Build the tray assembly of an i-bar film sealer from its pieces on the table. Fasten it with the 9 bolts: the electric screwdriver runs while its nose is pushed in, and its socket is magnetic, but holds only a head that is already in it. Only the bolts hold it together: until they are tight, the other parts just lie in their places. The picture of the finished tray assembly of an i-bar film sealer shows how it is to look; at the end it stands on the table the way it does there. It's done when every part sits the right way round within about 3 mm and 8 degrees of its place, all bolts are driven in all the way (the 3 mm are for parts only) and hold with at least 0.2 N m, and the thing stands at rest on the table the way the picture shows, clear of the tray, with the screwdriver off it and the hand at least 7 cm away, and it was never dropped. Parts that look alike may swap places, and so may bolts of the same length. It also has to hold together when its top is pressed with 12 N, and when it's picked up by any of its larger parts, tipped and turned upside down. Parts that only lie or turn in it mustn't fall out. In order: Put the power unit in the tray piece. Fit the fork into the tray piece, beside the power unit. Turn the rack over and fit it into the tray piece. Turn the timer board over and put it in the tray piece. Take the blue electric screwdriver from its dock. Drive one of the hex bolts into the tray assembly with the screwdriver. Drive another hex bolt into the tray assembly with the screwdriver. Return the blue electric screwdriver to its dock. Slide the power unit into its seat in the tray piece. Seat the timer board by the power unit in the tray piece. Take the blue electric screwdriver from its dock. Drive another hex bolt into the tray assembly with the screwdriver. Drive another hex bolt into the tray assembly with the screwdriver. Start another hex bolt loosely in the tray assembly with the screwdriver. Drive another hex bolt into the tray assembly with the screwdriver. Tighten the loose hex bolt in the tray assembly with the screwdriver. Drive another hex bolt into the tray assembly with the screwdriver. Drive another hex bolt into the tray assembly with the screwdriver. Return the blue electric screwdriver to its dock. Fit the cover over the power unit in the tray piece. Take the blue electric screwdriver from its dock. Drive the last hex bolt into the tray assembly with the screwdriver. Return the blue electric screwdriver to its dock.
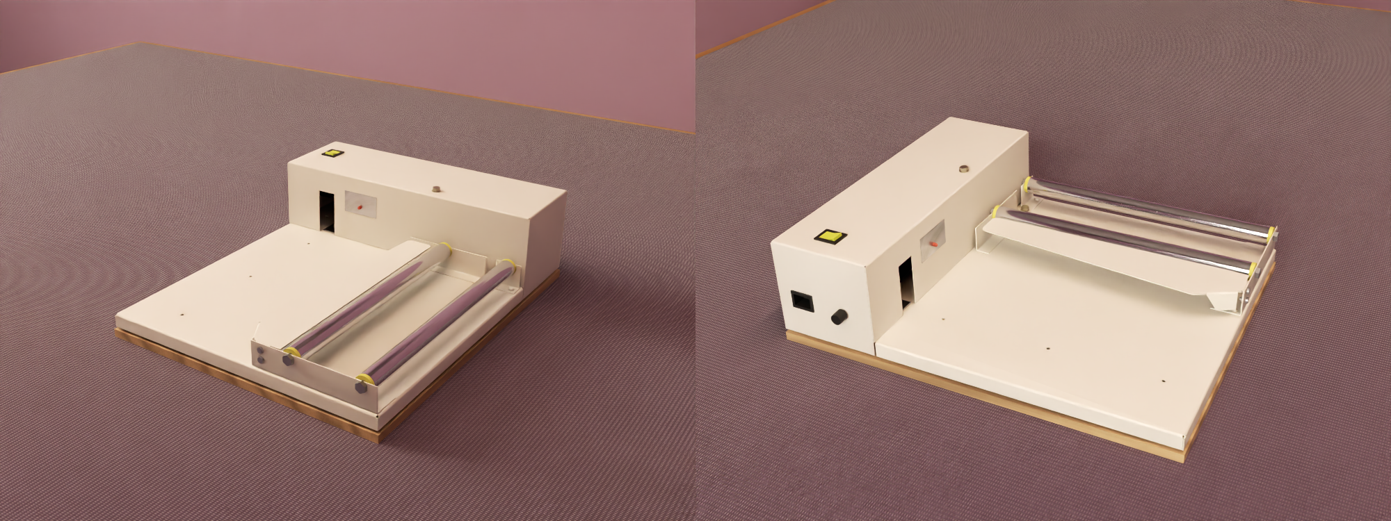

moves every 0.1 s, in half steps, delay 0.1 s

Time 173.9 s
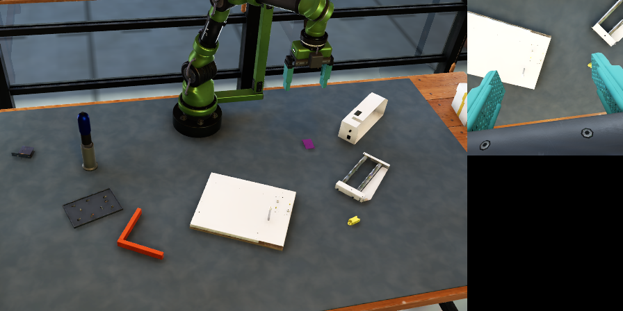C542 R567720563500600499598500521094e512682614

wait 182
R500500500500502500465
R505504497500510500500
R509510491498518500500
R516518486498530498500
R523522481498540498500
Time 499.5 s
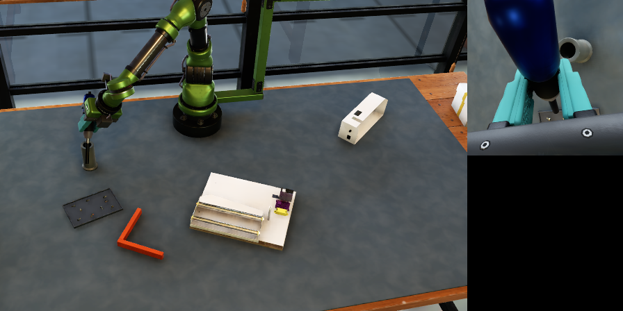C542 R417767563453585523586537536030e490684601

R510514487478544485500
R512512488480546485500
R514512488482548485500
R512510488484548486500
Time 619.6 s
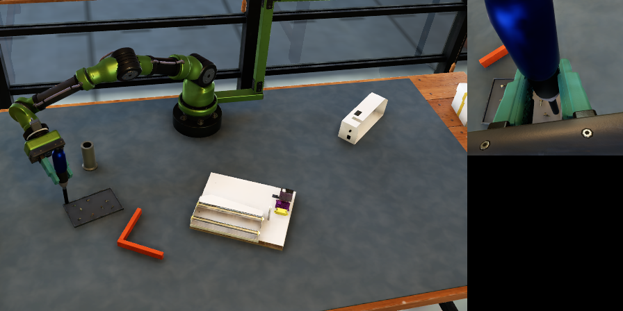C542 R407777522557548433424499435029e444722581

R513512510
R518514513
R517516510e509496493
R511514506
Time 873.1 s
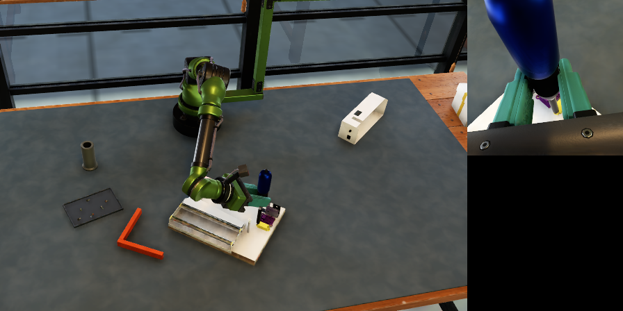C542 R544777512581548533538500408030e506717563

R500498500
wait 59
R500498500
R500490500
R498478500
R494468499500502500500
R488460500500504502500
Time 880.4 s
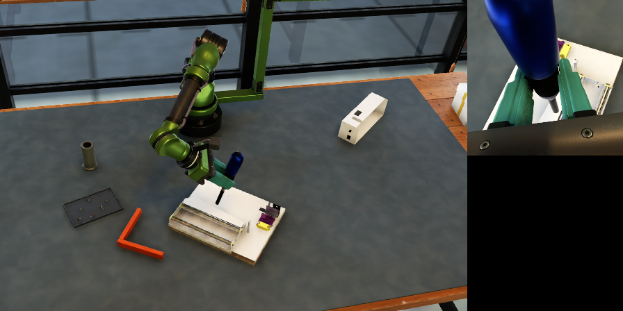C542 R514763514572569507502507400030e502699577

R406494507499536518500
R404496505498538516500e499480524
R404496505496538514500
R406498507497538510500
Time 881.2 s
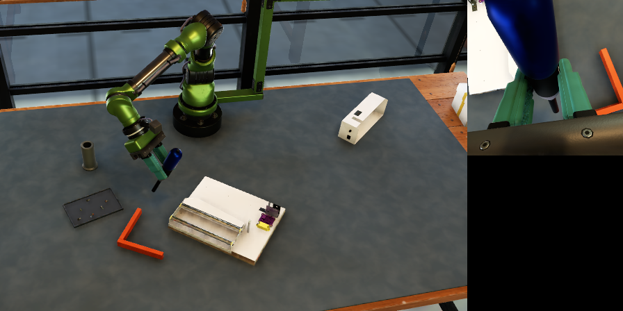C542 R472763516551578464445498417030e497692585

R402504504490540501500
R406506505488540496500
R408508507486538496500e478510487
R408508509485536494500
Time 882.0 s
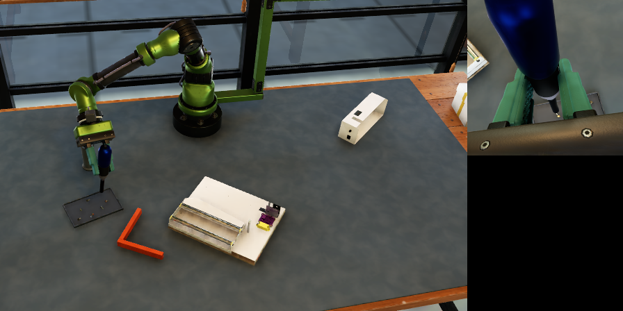C542 R430767519527562426408493461030e482698580

R418520507482528487500
R429524504484524488500
R447526503487518490500
R464528501491512493500e472530482
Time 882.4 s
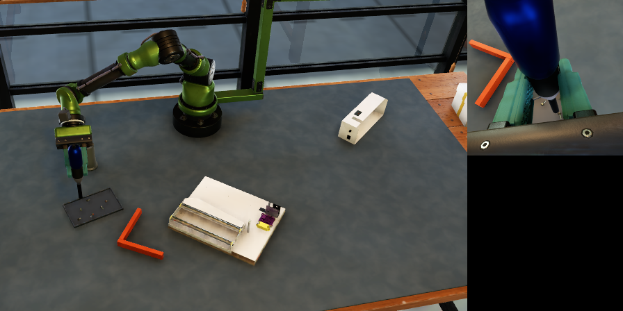C542 R415773520517551416402499479030e471705576

R480524499494506497500
R492520499498502500500
R498510500
hold
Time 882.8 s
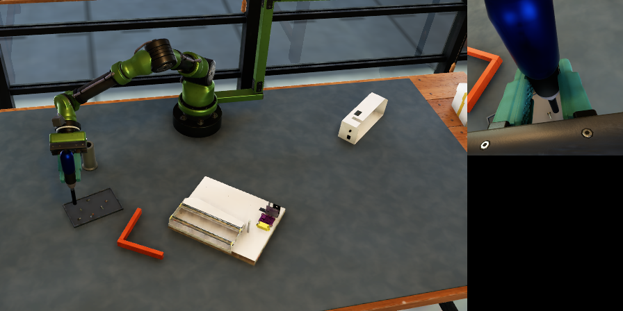C542 R412777520515549414402500482030e469708574

hold
hold
R500500500498500500500
hold
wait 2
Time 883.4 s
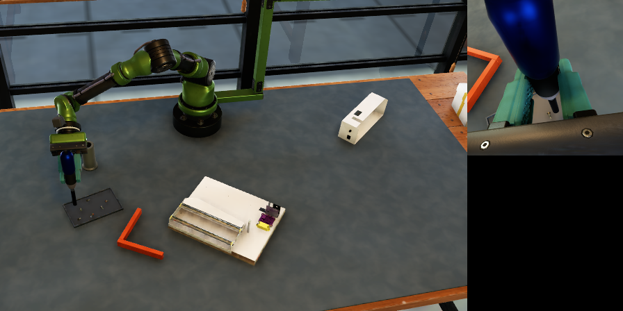C542 R412777520516548414402500482030e468709574

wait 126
R502500500500498500500
R508506501500492500500
R514512500498486498500
R516518498498484498500
R514520500500484500500
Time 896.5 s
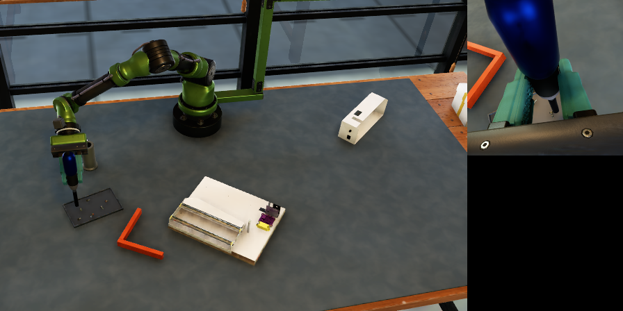C542 R414779520522548415403500475030e466710574

R508514501
R504510503500496500500
R502508500
R500506500
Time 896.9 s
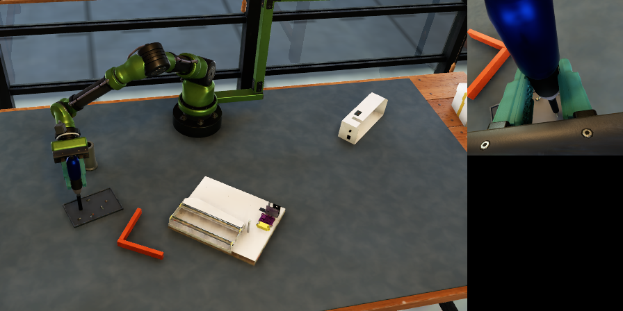C542 R416783520528548417405500469030e464712573

hold
R498504502500496500500
R493504503500492500500
R487504504500484502500
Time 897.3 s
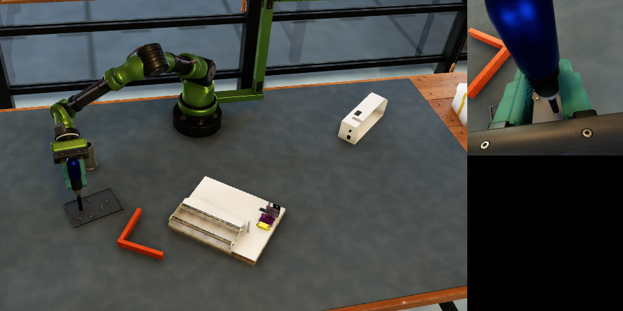C542 R415783520530547417406500467030e462713574

R483504506502476502500
R479504507502470500500
R477504509502466500500
R477502509500468502500
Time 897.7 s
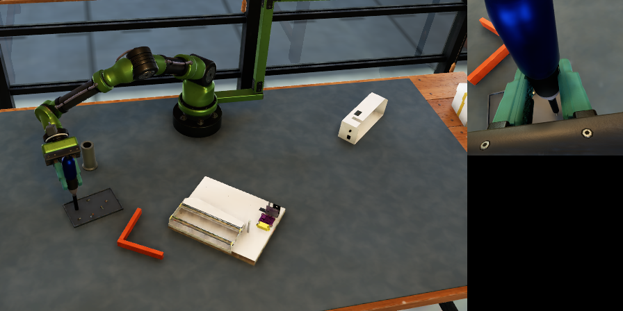C542 R411783521545547424414501449030e451720576

R477502509500472502500
R479502507500480502500
R485502506500488500500
R490500503
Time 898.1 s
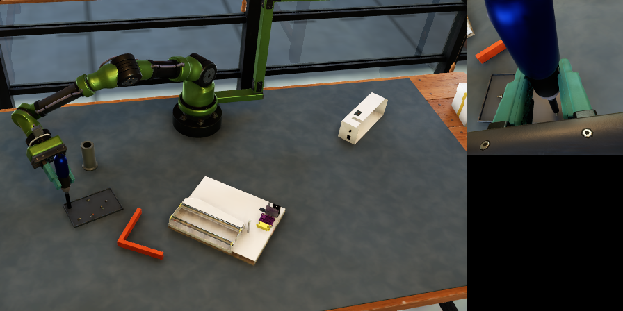C542 R407783523558547434425500434030e442727580

R494496501
R500490502
R501488504
R503490507
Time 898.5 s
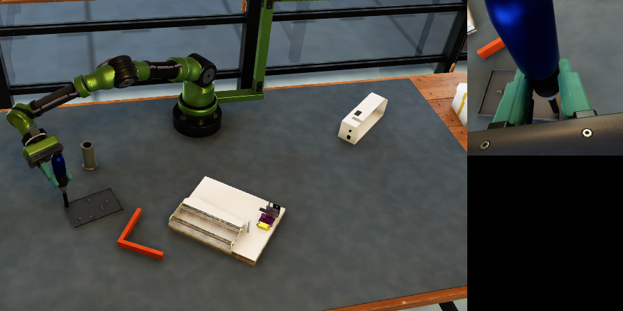C542 R406782523559548435426500433030e442726580

R505498511
R507506511
R503514507
R498514502
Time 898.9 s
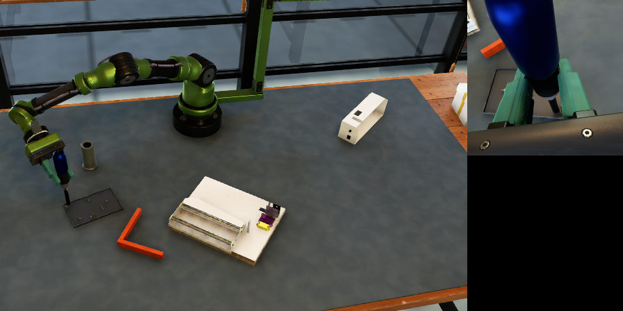C542 R407782525559548435426500433030e442725581

R492508497
R491500493
R495500495
R500500498
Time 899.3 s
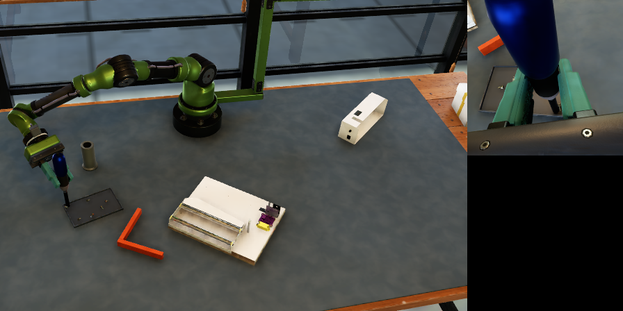C542 R406784524559548435426500433030e441728581

R506498503
R508494503
R506490499502498502500
R509488491507498507500
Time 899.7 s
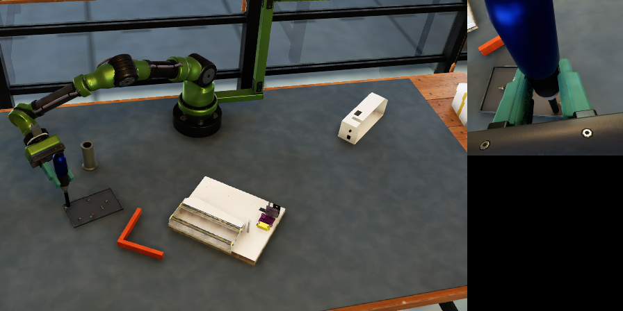C542 R407783525559548435426500433030e442726580

R515488480516498514500
R523492469523496521500
R530502462530494529500
R534510458534492533500e572492452
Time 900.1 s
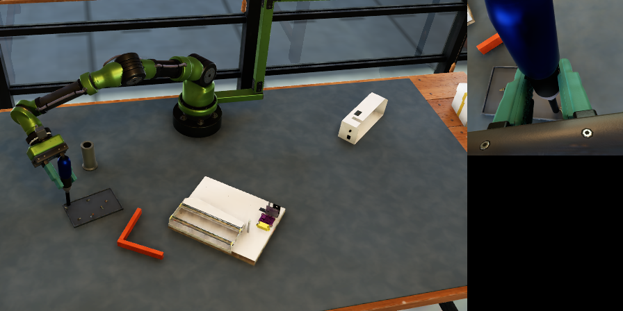C542 R411782520553564444428500431030e452721574

R538514459535492535500
R538518461535492535500
R535522467535494537500
R533526468533494537500
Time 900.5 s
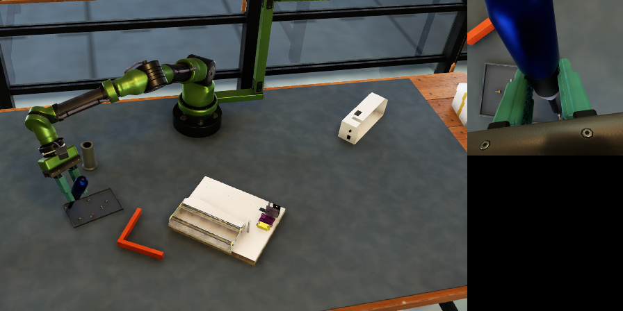C542 R419786511534588468432500427030e468722564

R531530470533492537500
R528534472533492537500
R526536475531494537500
R521534479527494534500
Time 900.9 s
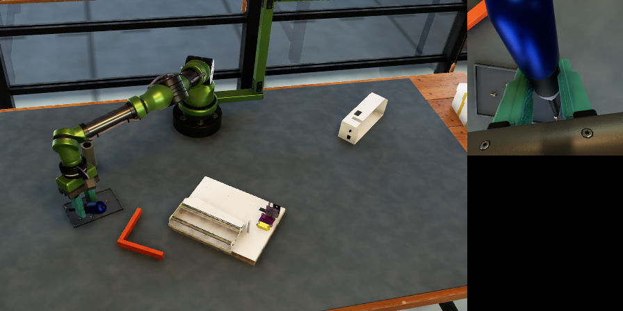C542 R426793504508599494436500423030e481730557

R514526484520494527500
R508518489514496518500
hold
hold
